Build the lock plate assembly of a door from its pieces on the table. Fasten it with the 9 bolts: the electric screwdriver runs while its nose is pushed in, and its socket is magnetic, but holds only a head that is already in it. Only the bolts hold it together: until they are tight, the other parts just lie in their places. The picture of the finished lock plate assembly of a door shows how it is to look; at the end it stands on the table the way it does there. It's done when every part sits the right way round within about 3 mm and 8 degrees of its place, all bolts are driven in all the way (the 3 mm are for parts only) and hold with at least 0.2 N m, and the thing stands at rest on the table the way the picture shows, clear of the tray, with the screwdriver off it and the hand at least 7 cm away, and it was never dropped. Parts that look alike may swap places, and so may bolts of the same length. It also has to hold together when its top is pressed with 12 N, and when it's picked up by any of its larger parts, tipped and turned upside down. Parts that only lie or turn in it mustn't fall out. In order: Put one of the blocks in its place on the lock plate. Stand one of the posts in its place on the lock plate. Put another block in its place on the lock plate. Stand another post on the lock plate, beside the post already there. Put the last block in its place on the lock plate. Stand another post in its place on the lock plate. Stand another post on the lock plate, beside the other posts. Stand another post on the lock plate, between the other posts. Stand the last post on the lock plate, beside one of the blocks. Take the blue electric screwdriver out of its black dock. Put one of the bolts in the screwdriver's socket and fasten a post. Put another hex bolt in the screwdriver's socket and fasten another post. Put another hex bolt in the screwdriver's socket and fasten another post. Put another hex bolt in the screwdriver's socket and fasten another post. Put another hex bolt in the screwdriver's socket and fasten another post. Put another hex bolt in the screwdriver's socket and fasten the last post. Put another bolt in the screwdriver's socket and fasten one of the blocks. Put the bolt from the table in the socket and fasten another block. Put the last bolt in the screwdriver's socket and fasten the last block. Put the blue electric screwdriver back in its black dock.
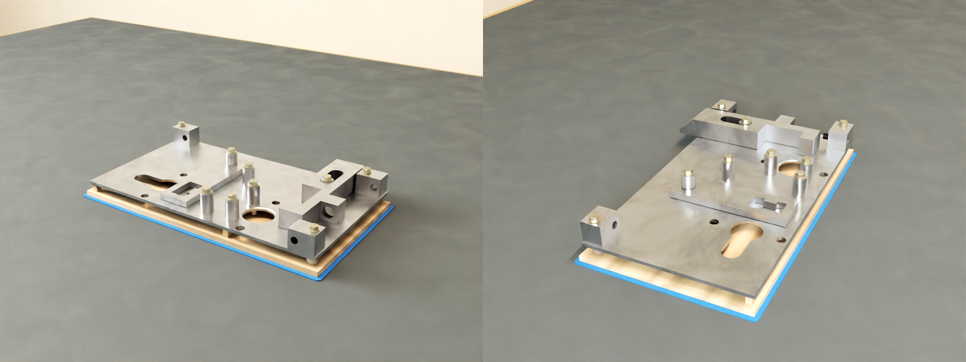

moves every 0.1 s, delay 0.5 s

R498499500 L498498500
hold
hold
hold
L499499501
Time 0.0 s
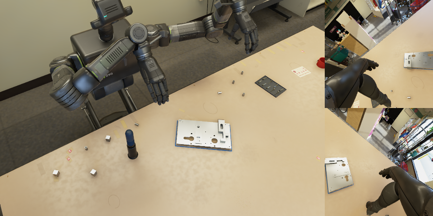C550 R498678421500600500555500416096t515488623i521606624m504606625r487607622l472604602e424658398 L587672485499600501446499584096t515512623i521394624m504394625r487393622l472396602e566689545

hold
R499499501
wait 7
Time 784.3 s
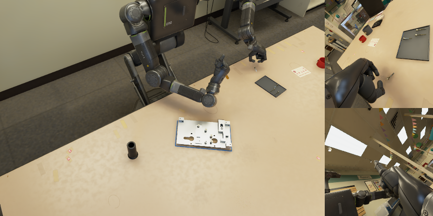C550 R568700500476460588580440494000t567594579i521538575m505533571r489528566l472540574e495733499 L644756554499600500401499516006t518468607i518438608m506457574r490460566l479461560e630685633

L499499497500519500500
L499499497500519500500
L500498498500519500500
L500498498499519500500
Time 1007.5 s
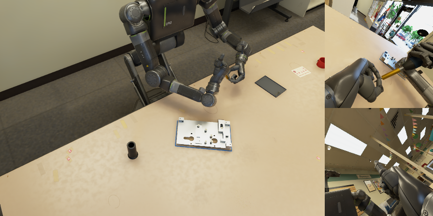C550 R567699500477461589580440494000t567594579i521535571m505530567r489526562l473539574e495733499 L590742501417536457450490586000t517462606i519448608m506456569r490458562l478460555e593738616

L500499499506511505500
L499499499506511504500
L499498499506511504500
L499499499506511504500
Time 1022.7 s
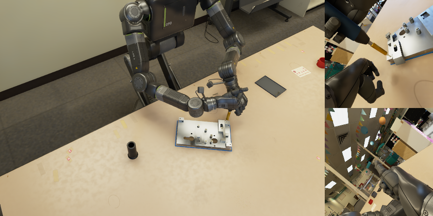C550 R591706451569488572570484430000t566594579i521535571m505530566r489526562l473539573e480725481 L594753456520598504467503594005t517468606i518438608m506457574r490460566l479461559e602718552

R499503501
R500502501
R500501501
R500500501
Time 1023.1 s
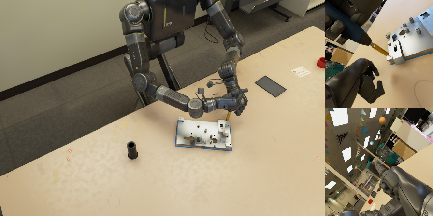C550 R591708450569488572570484430000t566594579i521535571m505530566r489526562l473539573e481726482 L594753456520598504467503594005t517468606i518438608m506457574r490460566l479461559e602718552

R499500501
R499501501
hold
hold
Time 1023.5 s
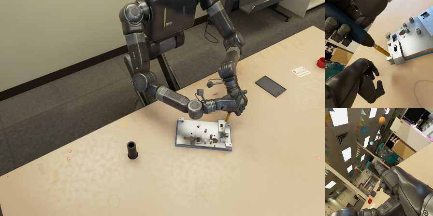C550 R591710450569488572570484430000t566594579i521535571m505530566r489526562l473539574e481726482 L594753456520598504467503594005t517468606i518438608m506457574r490460566l479461559e602718552

hold
hold
hold
hold
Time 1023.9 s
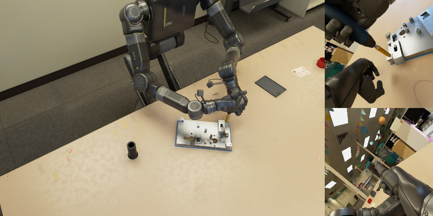C550 R590711450569488572570484430000t566594579i521535571m505530566r489526562l473539574e481726483 L594753456520598504467503594005t517468606i518438608m506457574r490460566l479461559e602718552

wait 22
R500501501
R500502501
R499503501
hold
R500503500
R500503500
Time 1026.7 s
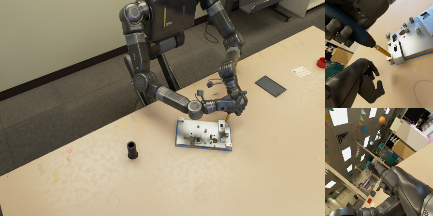C550 R591711450569488572570484430000t566594579i521535571m505530566r489526562l473539574e481726483 L594753456520598504467503594005t517468606i518438608m506457574r490460566l479461559e602718552

hold
R499503500
hold
R499503500
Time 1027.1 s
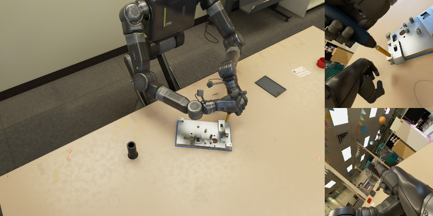C550 R591711451569489572570483431000t566594579i521535571m505530566r489526562l473539574e481726483 L594753456520598504467503594005t517468606i518438608m506457574r490460566l479461559e602718552

R499504501
hold
hold
hold
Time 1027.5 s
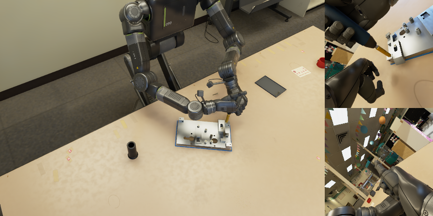C550 R591712450569489572570483431000t566594579i521535571m505530566r489526562l473539574e481726483 L594753456520598504467503594005t517468606i518438608m506457574r490460566l479461559e602718552

R499503500
hold
R499504500
hold
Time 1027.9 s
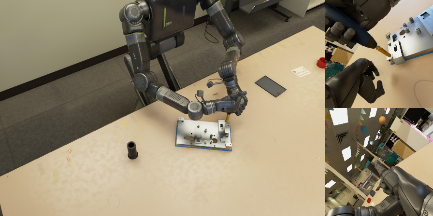C550 R591712451569489572570483431000t566594579i521535571m505530566r489526562l473539574e481726483 L594753456520598504467503594005t517468606i518438608m506457574r490460566l479461559e602718552

hold
hold
hold
R499504500
